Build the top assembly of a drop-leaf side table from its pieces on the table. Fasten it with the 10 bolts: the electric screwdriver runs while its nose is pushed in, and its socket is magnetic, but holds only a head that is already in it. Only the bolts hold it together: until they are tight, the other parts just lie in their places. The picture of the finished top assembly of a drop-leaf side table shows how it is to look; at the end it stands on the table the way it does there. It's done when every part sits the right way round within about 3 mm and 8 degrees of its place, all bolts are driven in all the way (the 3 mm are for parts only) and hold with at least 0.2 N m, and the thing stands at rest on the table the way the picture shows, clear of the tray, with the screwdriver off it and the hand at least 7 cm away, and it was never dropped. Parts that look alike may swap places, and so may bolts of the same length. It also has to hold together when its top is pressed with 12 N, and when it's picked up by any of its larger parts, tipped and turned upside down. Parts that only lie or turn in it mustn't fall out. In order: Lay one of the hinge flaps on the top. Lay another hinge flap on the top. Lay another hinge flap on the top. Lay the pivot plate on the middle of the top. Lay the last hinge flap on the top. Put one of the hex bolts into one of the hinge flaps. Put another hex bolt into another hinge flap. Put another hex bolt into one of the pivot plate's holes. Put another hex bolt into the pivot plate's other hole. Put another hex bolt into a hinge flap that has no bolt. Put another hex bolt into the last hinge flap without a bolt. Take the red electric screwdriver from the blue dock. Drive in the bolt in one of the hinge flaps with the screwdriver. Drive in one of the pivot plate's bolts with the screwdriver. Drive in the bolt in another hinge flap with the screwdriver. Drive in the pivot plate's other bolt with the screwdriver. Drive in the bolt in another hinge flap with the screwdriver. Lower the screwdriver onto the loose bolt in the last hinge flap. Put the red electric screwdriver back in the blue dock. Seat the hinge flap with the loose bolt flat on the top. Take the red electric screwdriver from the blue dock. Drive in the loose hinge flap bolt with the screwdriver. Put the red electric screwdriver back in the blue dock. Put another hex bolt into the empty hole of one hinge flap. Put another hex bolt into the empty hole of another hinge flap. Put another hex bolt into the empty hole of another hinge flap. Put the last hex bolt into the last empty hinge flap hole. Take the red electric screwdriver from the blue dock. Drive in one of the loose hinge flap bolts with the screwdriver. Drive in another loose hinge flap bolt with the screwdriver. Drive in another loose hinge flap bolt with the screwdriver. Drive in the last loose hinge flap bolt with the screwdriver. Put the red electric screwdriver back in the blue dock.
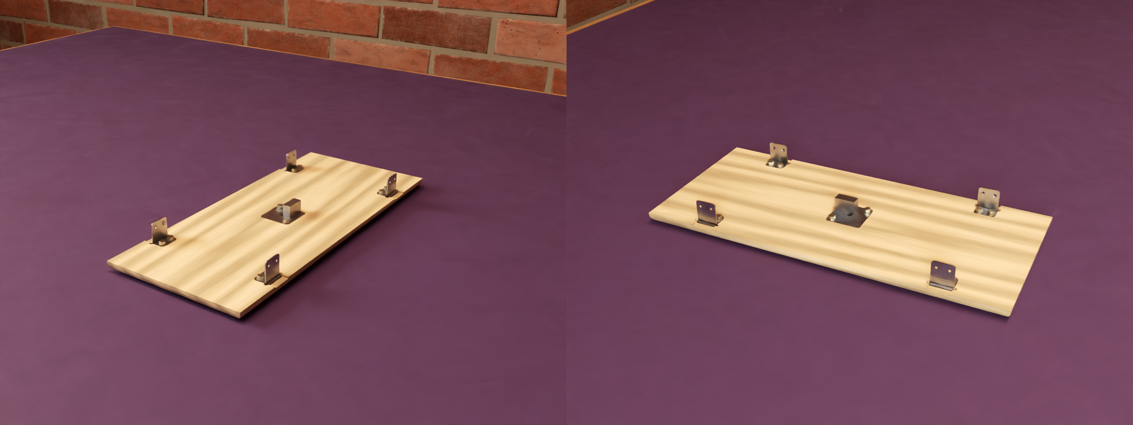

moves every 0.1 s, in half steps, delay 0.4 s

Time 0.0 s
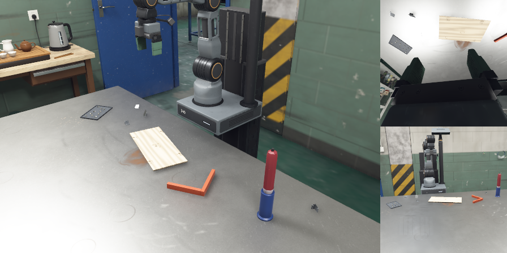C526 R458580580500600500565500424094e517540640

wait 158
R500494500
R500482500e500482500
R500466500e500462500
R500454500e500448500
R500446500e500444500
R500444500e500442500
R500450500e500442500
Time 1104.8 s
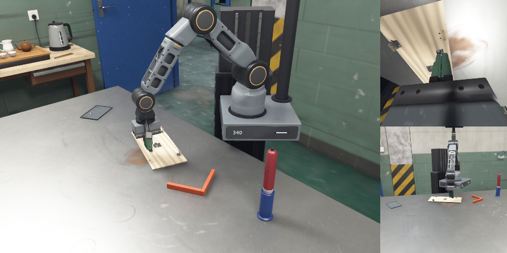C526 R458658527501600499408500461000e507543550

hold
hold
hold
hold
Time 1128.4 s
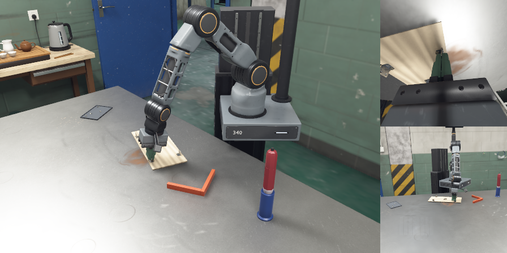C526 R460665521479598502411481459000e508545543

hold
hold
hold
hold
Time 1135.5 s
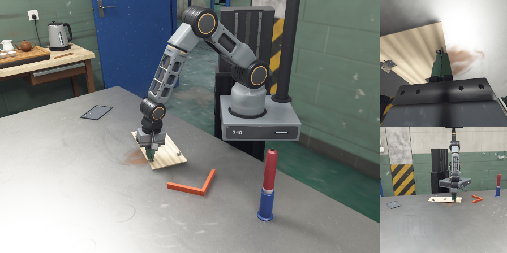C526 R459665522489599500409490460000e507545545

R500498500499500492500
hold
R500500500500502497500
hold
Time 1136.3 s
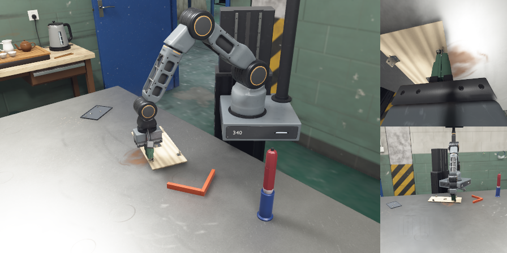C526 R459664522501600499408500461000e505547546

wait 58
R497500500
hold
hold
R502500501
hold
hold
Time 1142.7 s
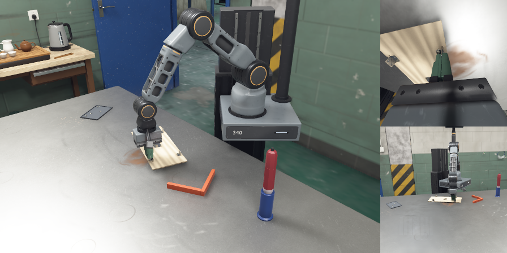C526 R459664522501600499408500461000e504547546

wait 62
R500502500
hold
hold
R500502500
hold
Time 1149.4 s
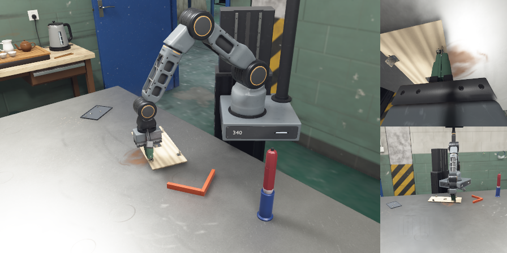C526 R459665522501600499408500461000e504547546

R500502500
hold
R500502500
hold
R500502500
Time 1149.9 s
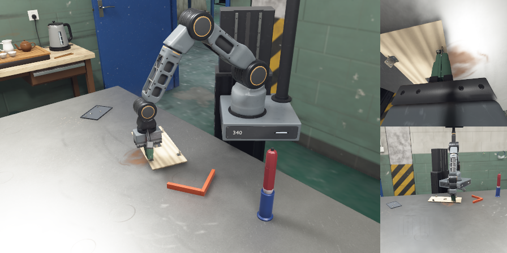C526 R459665522501600499408500461000e504548545

R500502500
R500502500
hold
hold
hold
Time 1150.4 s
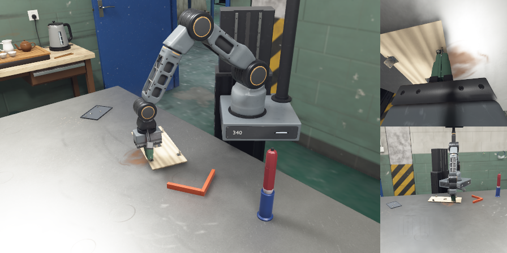C526 R459666522501600499408500461000e504548545

hold
hold
hold
hold
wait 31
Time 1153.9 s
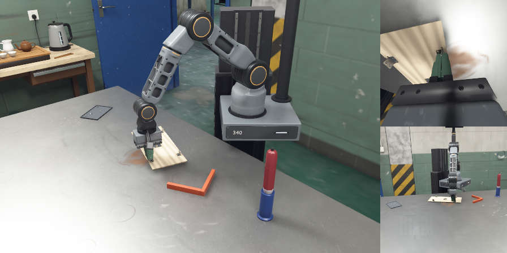C526 R459666522501600499408500461000e504548545

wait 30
R500502500
R500502500502500501500
R500502500502500504500
R500502500500498506500
R500500500499498507500
R500500500501500508500
R500500500501500508500
R500500500501500508500
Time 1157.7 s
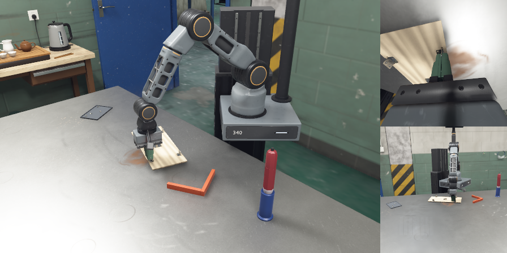C526 R459666522499600500408498460000e504548545

R500500500501500508500
R501502498501500508500
R501502498501500508500
R502502501500500506500
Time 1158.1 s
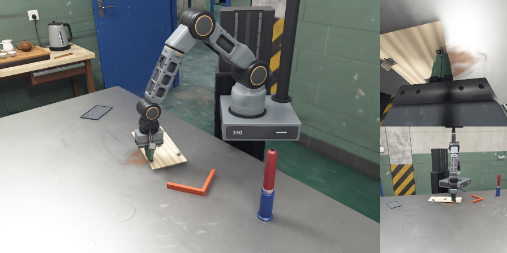C526 R459666522493600500409494460000e505547545

R502504501500500503500
R500504500
R500504500502500501500
hold
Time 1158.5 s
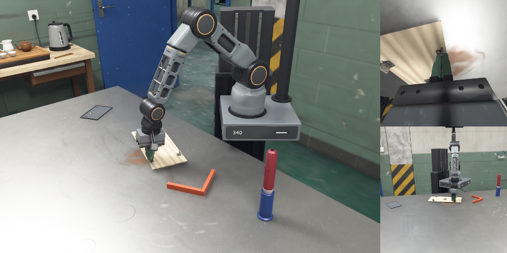C526 R459666522487599500409488460000e507546544

hold
hold
hold
hold
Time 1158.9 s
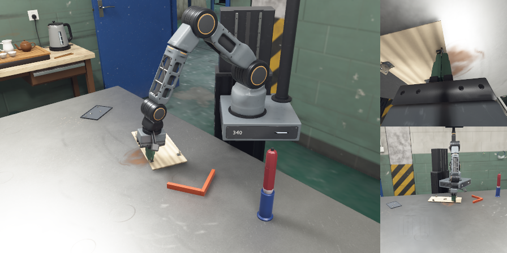C526 R459666522485599500410486460000e507545544

hold
hold
hold
hold
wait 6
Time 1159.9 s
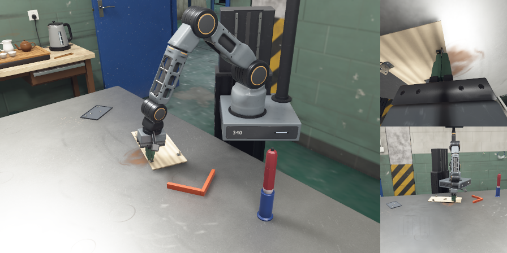C526 R459666522485599500410486460000e507545544

hold
hold
hold
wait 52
R499506502
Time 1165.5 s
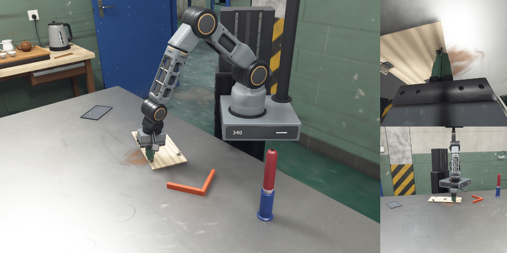C526 R459666522484599500410486460000e507545544

R500506500502500501500
R502504501
R503504500500500503500
R504504498
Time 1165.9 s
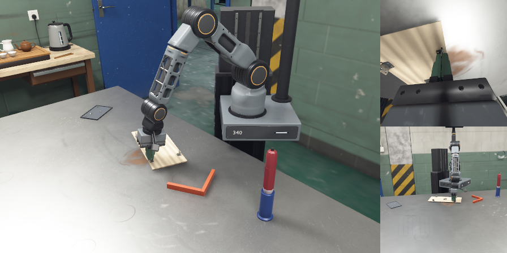C526 R459666522484599500410486460000e507545544

hold
R504504495501500498500
R504504498501500496500
R503504500498500490500
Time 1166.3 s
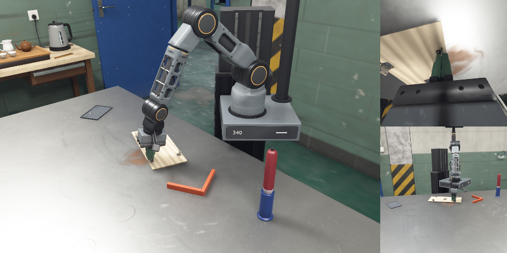C526 R459666522482598500410484460000e508545544

R503506500497498487500
R503506500496498486500
R503506500497500487500
R501506498499500489500
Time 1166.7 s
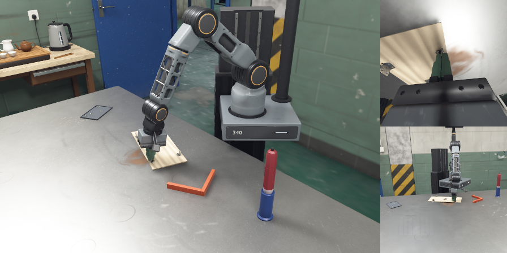C526 R460666521486599500409487460000e507545544

R503506500499500492500
R503504500500500494500
R503504500501500496500
hold
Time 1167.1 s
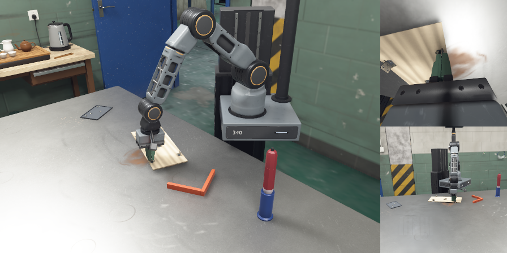C526 R460666521493600498409493460000e506547545

hold
hold
hold
hold
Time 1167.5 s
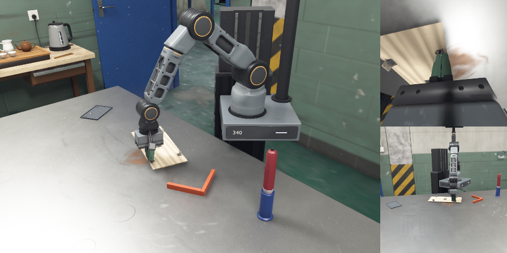C526 R460666521497600498409497460000e505547545

hold
hold
hold
hold
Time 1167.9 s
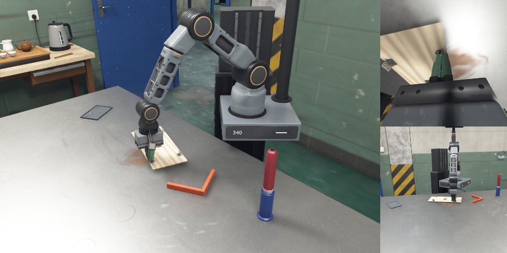C526 R460666521497600498409496460000e505547545

hold
hold
hold
hold
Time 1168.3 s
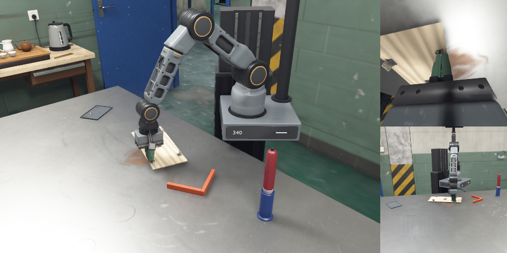C526 R460666521497600498409496460000e505547545

hold
hold
hold
hold
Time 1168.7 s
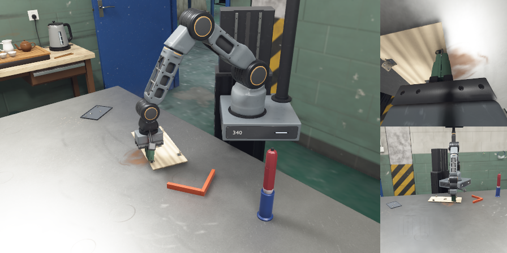C526 R460666521497600498409496460000e505547545

hold
hold
hold
hold
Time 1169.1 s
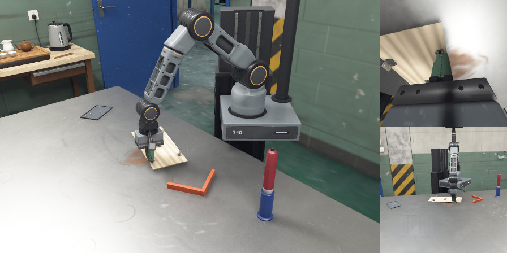C526 R460666521497600498409496460000e505547545

hold
hold
hold
hold
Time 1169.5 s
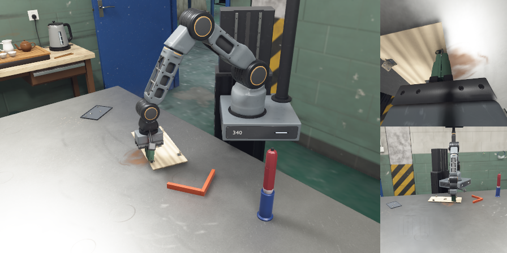C526 R460666521497600498409496460000e505547545

hold
hold
hold
hold
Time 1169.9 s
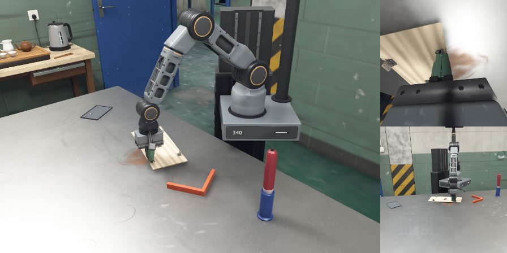C526 R460666521497600498409496460000e505547545

hold
hold
hold
hold
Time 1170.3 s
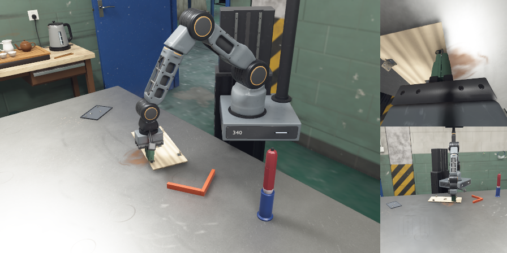C526 R460666521497600498409496460000e505547545

hold
hold
hold
hold
hold
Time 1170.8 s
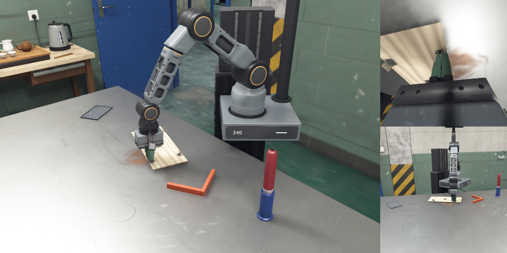C526 R460666521497600498409497460000e505547545

hold
hold
hold
hold
hold
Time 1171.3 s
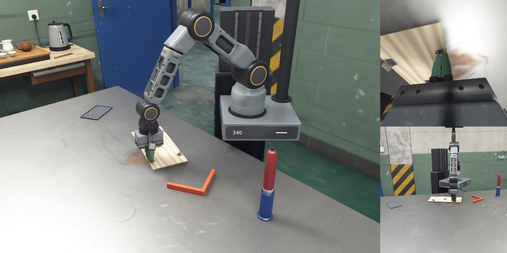C526 R460666521497600498409497460000e505547545

hold
hold
hold
hold
hold
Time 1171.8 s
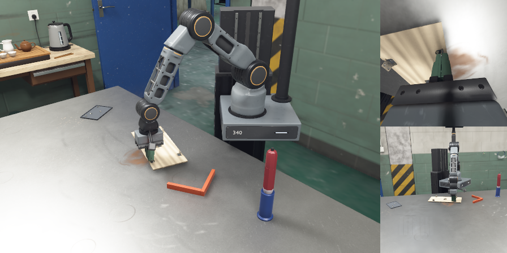C526 R460666521497600498409497460000e505547545

hold
hold
hold
hold
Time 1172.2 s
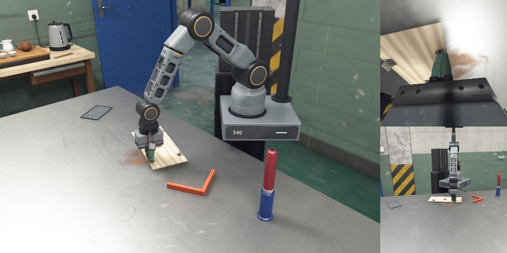C526 R460666521497600498409497460000e505547545

hold
hold
hold
hold
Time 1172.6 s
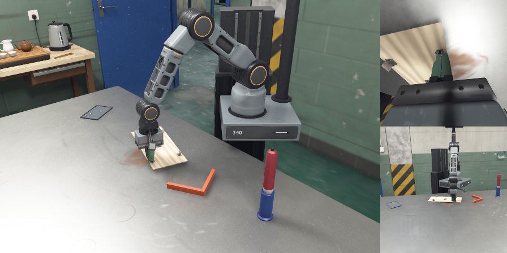C526 R460666521497600498409497460000e505547545

hold
hold
hold
hold
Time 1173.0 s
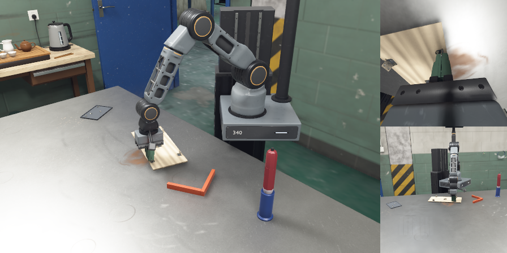C526 R460666521497600498409497460000e505547545

hold
hold
hold
hold
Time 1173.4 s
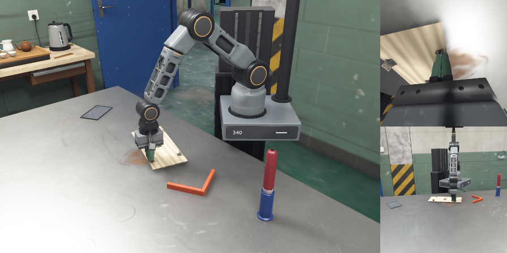C526 R460666521497600498409497460000e505547545

hold
hold
hold
hold
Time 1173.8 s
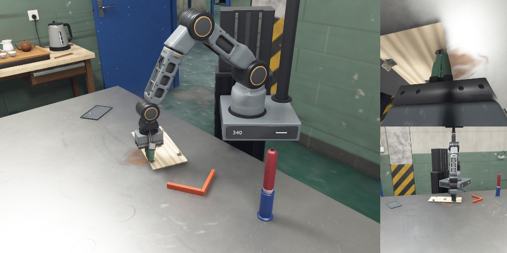C526 R460666521497600498409497460000e505547545

R503502500
R503502500501500498500
R501500498501500496500
hold
hold
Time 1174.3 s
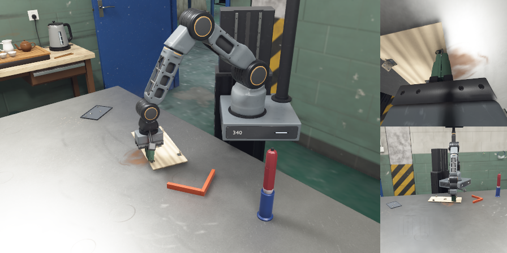C526 R460666521497600498409497460000e505547545

R500500500500500500514
R500500500500500500511
hold
hold
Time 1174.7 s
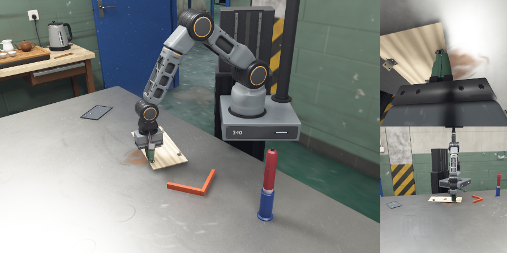C526 R460666521499600499409498460000e504548545

hold
hold
hold
hold
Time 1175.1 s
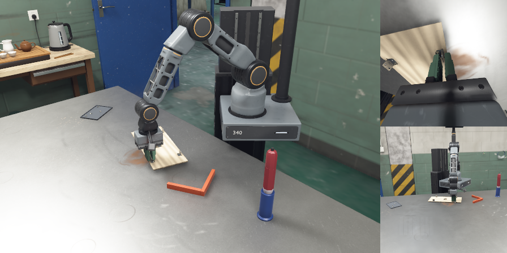C526 R460666521499600499409499460014e504548545

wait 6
R500496500
R498492499
R498484499501500498500
R500474500
R499466504501500498500
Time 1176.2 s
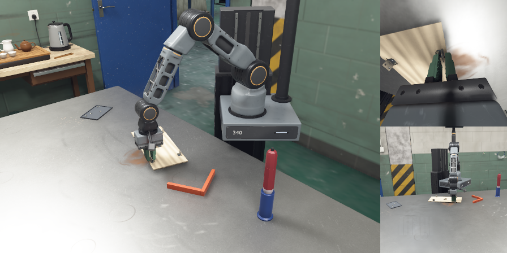C526 R460666521499600499409499460011e504548545

R499466510
R498474514501500498500
R500486516
R498494512
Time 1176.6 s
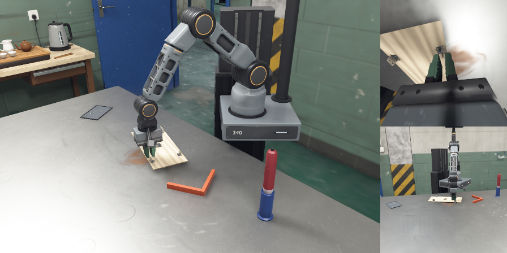C526 R460661521500600499408500460011e507545546

hold
hold
hold
hold
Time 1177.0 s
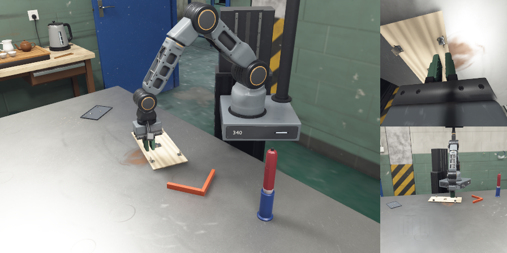C526 R459657524500600500409500460011e508543548

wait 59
R502496501
R502488501
R508474494500492500535
R524460478500480500500
R542454462500466500500
R556454453500454500500
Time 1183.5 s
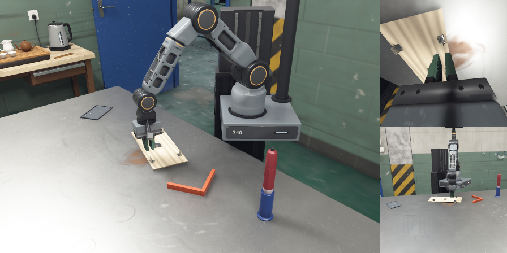C526 R459657524500600500408500460011e509542549

R565456445500446500500
R570460444500444500500
R575460445500442500500
R573460447501442498500
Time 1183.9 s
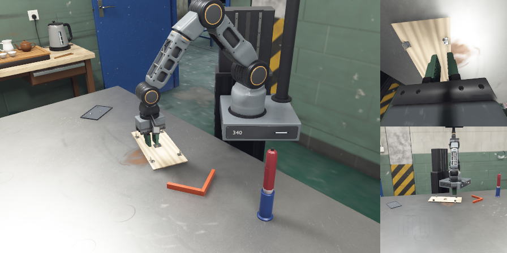C526 R466648519500600500418500443027e517536548

R573460447501444498500
R575460445498444499500
R575458442498442499500
R573460441500442497500
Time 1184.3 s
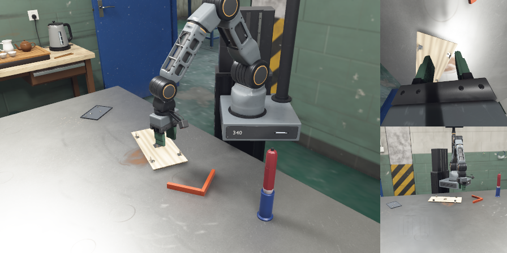C526 R481639507500600500448500414046e529530547

R571460440501444498500
R569460440500444500500
R567458439498442499500
R567460436500442497500
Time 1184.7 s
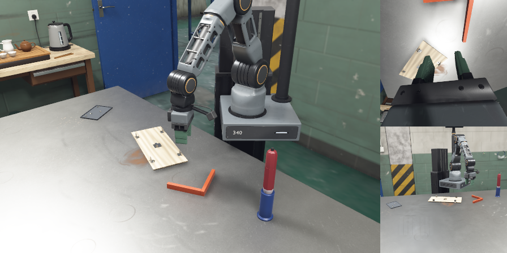C526 R497630495500600500489500401046e538527547

R568460434500444497500
R570460439500444500500
R572462443500444500500
R569464446498444499500
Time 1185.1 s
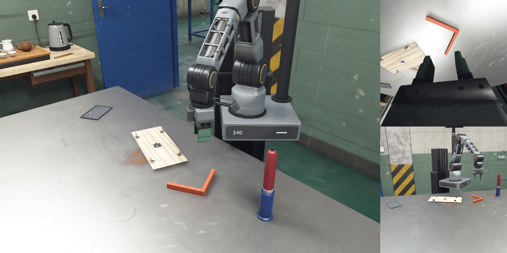C526 R511621482500600500532500405046e544527545

R568462444498442499500
R566462446500444500500
R568462444500444500500
R569462443498444499500
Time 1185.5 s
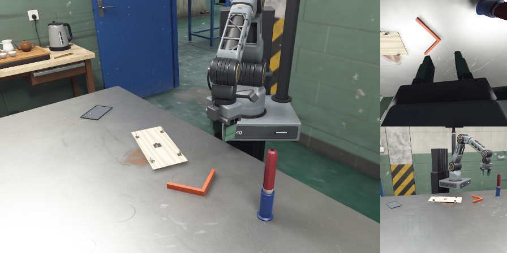C526 R526613469500600501568501427046e549527542

R568462447500446497500
R563464453501450498500
R551470462500460500500
R533482473500474500500
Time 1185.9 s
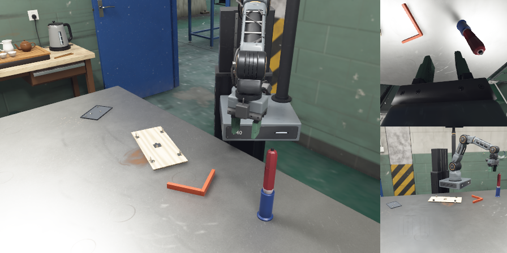C526 R539605459499600501590501457046e552529538

R519490484500486500500
hold
hold
R499500502498500499500
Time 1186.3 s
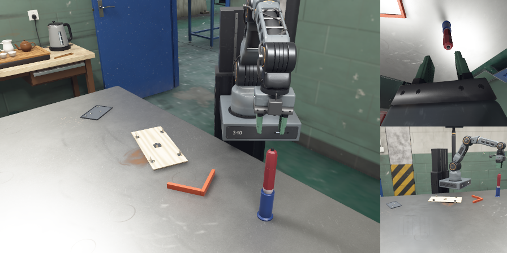C526 R552598448500600501600500492046e556532531

hold
R500500500
hold
hold
